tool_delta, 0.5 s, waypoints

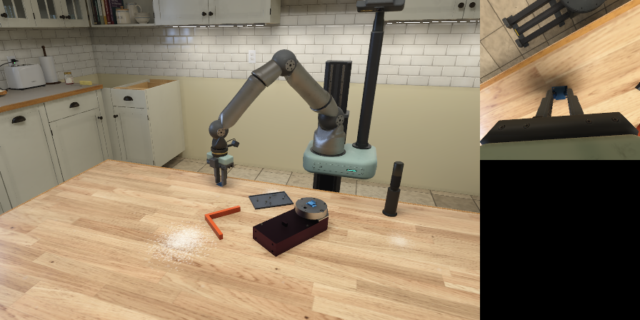R -89 589 1191, 0 100 0, 75 0 -66, 27. Base. Camera 608, -1 38 92, 100 2 0

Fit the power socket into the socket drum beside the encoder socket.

R500500501500500500473 B500500500
